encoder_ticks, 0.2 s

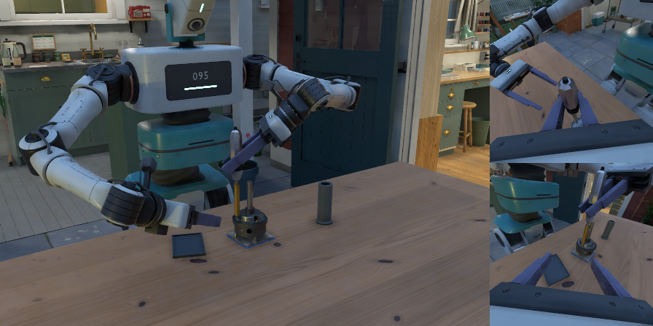R joints 63 44 -68 64 -47 100 -102, 432 -175 112, -47 76 -45, 85 53 -1, 100. L joints 79 27 -76 91 -57 73 119, 389 -57 201, -39 -66 -64, -86 51 0, 30. Torso joints 307. Base. Camera 1305 -592 540, -81 51 -30, 54 84 -1
2761,2544,1274,2774,1509,3185,889,100,2946,2357,1188,3083,1401,2880,3397,30,307,0,0,2048

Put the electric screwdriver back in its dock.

2821,2593,1251,2884,1403,3139,959,100,2962,2355,1198,3065,1415,2900,3395,0,308,0,0,2048
